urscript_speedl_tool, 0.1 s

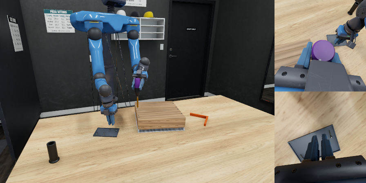R -170 502 940, 11 99 7, 96 -8 -26, 12. L -5 291 1026, -26 63 -73, -94 0 33, 41. Base. Camera 1317, 0 30 95, 100 1 0

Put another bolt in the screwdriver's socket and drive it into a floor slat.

speedl(in_tool([-0.060, -0.031, 0.038, 0.23, -0.65, -0.31]), a=5) # right
rq_move(223) # right
speedl(in_tool([0.000, 0.000, 0.000, 0.00, 0.00, 0.00]), a=5) # left
rq_move(171) # left
set_base([0.000, 0.000, 0.00])
